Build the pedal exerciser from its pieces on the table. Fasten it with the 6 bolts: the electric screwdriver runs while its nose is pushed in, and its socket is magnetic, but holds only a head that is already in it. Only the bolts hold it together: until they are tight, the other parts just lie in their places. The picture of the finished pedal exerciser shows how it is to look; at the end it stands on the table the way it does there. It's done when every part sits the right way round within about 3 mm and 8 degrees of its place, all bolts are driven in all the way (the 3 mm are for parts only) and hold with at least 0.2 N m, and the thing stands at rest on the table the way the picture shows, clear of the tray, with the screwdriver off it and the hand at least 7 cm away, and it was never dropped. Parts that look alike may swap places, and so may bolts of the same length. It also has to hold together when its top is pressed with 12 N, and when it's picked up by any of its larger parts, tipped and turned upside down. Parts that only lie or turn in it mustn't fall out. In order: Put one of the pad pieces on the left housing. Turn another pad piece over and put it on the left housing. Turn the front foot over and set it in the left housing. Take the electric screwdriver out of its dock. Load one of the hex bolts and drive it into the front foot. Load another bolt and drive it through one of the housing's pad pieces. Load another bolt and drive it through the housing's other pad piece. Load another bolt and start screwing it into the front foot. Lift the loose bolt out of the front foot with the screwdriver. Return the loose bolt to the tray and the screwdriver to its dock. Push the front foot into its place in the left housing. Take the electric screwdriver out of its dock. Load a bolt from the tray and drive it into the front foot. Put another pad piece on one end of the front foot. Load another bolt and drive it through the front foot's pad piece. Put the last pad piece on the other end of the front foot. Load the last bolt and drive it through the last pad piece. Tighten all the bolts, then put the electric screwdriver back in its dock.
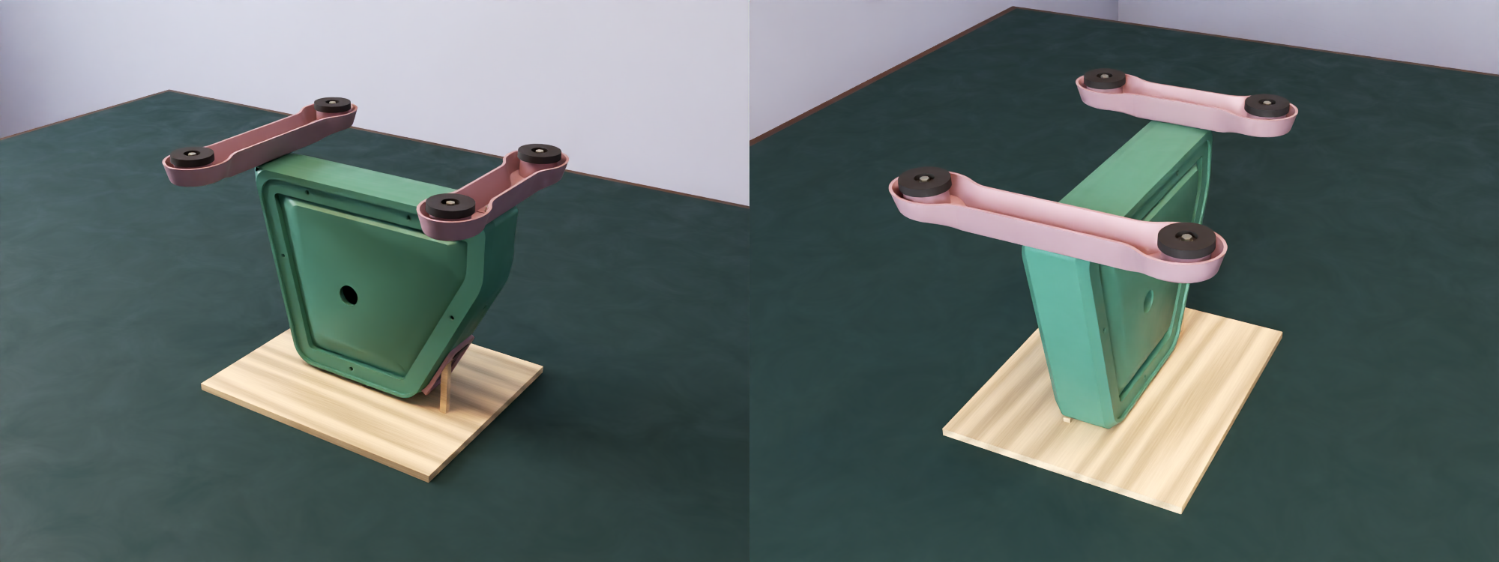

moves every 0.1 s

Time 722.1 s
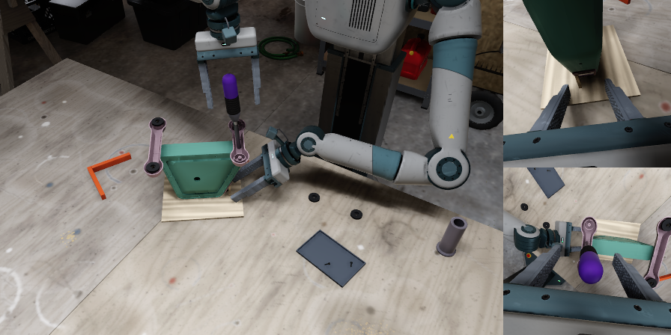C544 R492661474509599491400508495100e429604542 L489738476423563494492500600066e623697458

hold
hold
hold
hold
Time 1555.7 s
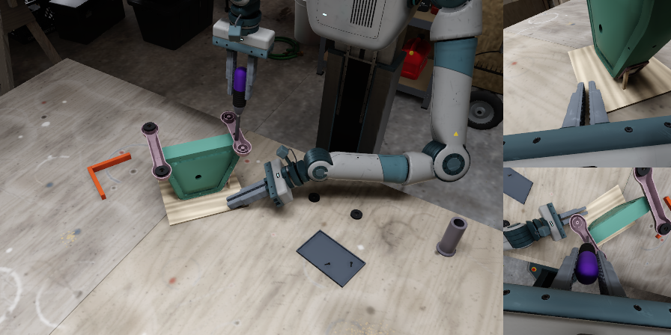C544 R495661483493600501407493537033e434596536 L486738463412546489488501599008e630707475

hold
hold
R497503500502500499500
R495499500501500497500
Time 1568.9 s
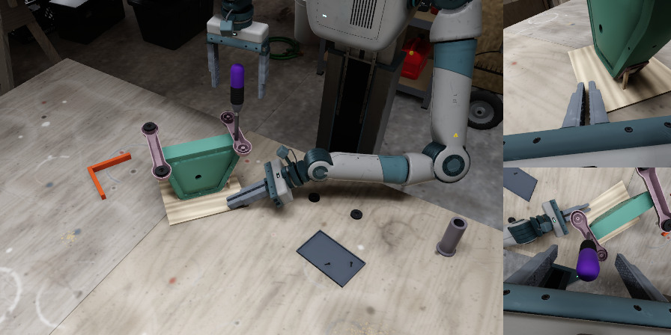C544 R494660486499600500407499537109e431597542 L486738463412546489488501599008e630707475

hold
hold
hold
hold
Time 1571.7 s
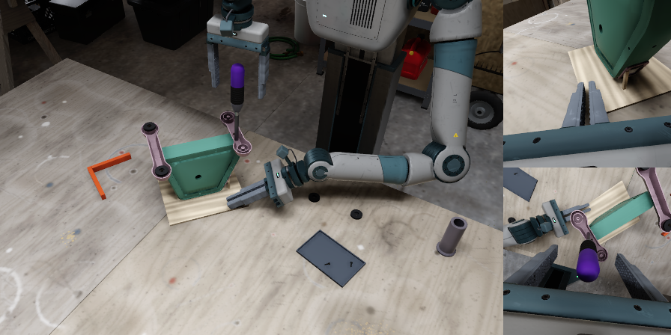C544 R494660486499600500407499537109e431597542 L486738463412546489488501599008e630707475

hold
hold
hold
hold
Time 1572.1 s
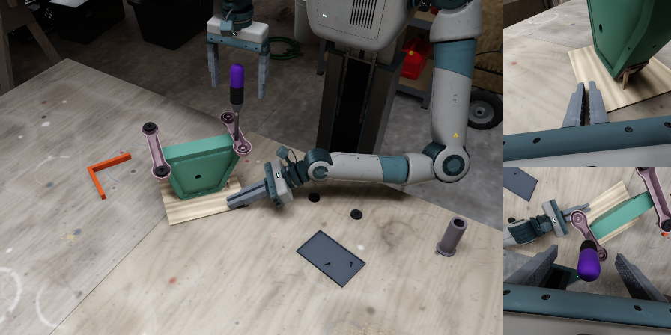C544 R494660486499600500407499537109e431597542 L486738463412546489488501599008e630707475

hold
hold
hold
hold
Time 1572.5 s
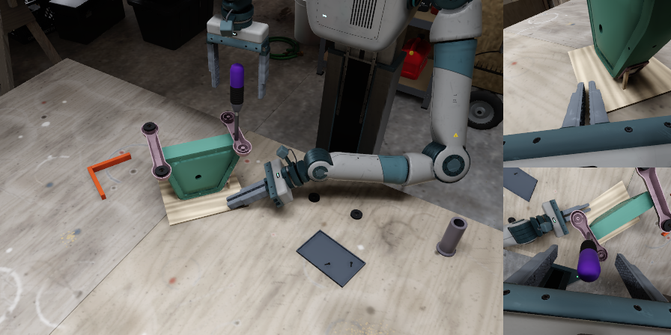C544 R494660486499600500407499537109e431597542 L486738463412546489488501599008e630707475

hold
hold
hold
hold
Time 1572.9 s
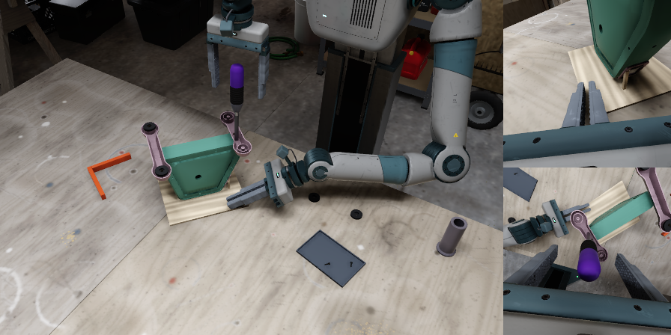C544 R494660486499600500407499537109e431597542 L486738463412546489488501599008e630707475

hold
hold
hold
hold
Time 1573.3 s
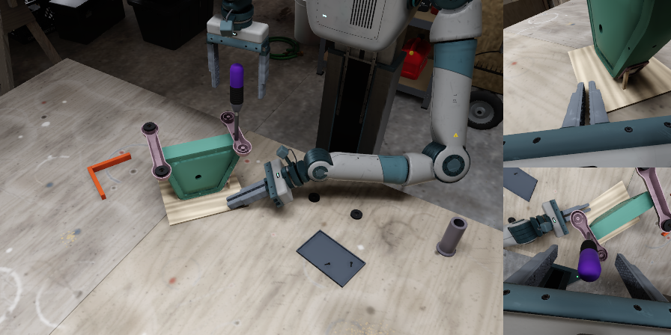C544 R494660486499600500407499537109e431597542 L486738463412546489488501599008e630707475

hold
hold
hold
hold
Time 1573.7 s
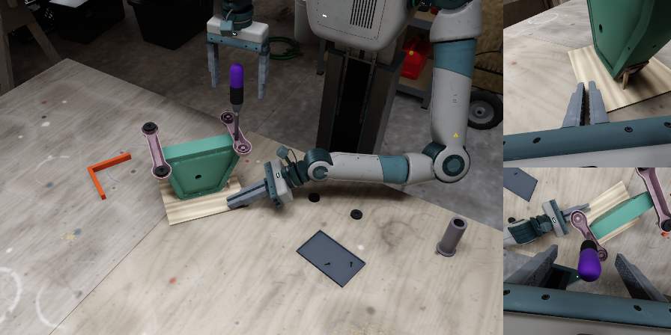C544 R494660486499600500407499537109e431597542 L486738463412546489488501599008e630707475

hold
hold
hold
hold
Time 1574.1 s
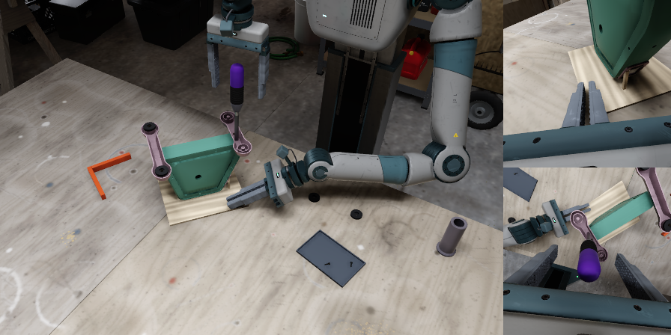C544 R494660486499600500407499537109e431597542 L486738463412546489488501599008e630707475

hold
hold
hold
hold
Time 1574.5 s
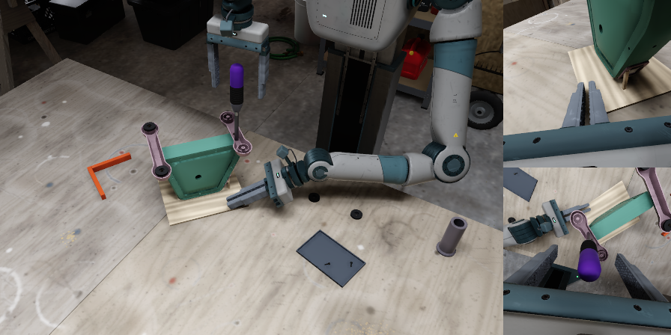C544 R494660486499600500407499537109e431597542 L486738463412546489488501599008e630707475

hold
hold
hold
hold
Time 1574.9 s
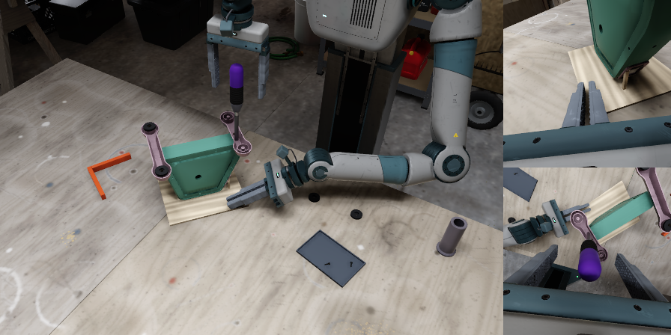C544 R494660486499600500407499537109e431597542 L486738463412546489488501599008e630707475

hold
hold
hold
hold
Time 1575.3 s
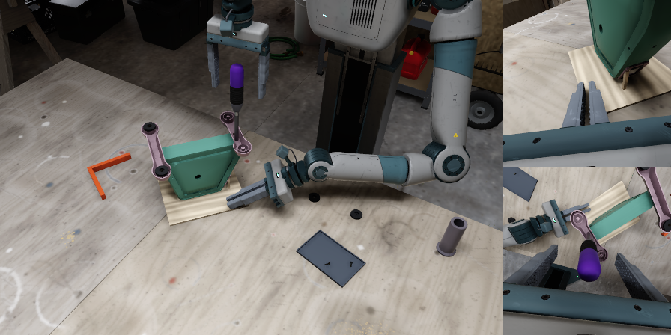C544 R494660486499600500407499537109e431597542 L486738463412546489488501599008e630707475

hold
hold
hold
hold
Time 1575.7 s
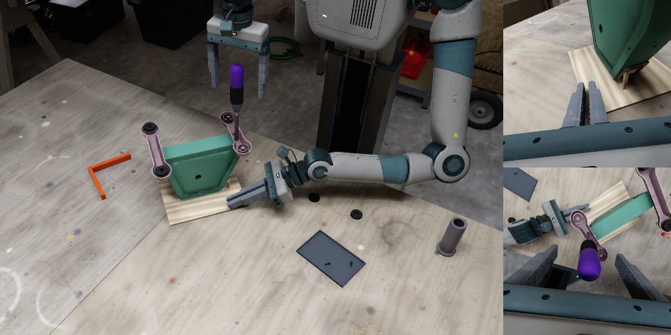C544 R494660486499600500407499537109e431597542 L486738463412546489488501599008e630707475

hold
hold
hold
hold
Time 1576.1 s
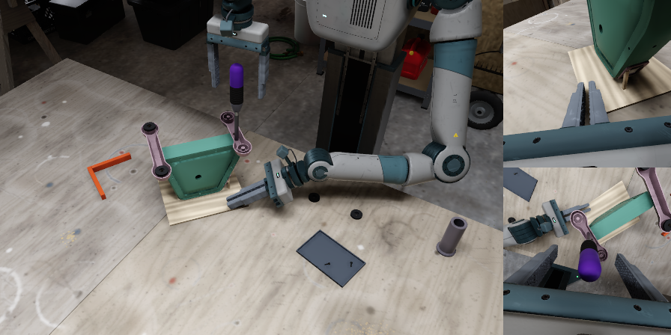C544 R494660486499600500407499537109e431597542 L486738463412546489488501599008e630707475

hold
hold
hold
hold
